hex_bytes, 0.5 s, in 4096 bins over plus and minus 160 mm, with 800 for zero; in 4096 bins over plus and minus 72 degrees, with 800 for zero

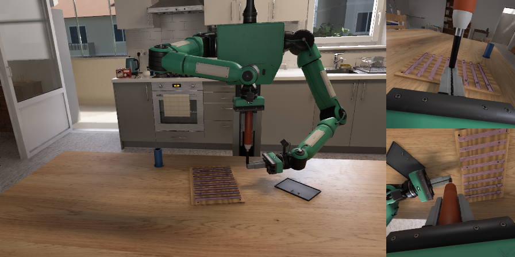R 203 361 1062, 0 100 0, -100 0 -4, 29. L 213 528 1061, -99 5 -12, -12 0 99, 2. Base. Camera 606, -1 32 95, 100 4 0

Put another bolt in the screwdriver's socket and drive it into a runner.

8007FC7BA800800800FFF8018017F180A77B7FAFF3800800800
